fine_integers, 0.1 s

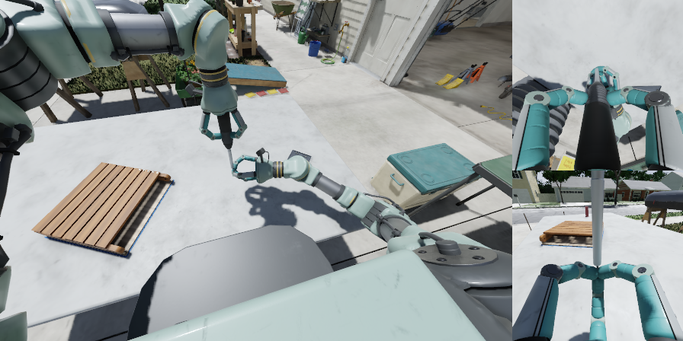R 504 -40 871, 34 93 -14, 79 -36 -50, 0, tips 0 -8 133, 8 3 133, -6 4 133. L 504 -42 1034, -3 -4 -100, 97 -24 -2, 28, tips 0 22 132, 20 -12 133, -18 -11 132. Base. Head -15 50. Camera 100 -21 1355, 61 -16 -77, -26 -97 0
50368,-4028,87062,-17143,-6234,-10149,0,0,-763,13277,757,350,13284,-595,417,13263,50374,-4207,103447,24616,19308,-767,2764,0,2202,13201,1950,-1170,13276,-1762,-1087,13168,0,0,0,-2615,8807

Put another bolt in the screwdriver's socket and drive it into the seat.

50366,-4038,86984,-17153,-6231,-10137,0,0,-282,12968,232,74,12889,-71,49,12826,50397,-4327,103660,24629,19287,-776,1299,100,495,12002,-301,429,11318,-170,-182,12073,5,-3,-4,-2596,8806
